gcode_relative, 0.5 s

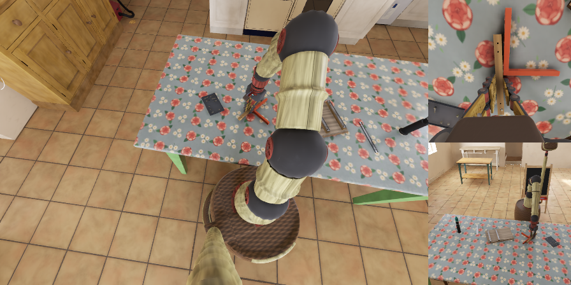R 523 -214 789, -2 5 -100, -89 -45 -1, 17. Base. Camera 34 170 1623, 38 -13 -91, -31 -95 0

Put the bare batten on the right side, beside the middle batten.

G91 G1 X-0.1 Y-0.4 Z0.2 A0.1 B0.2 C0.0 S11.4
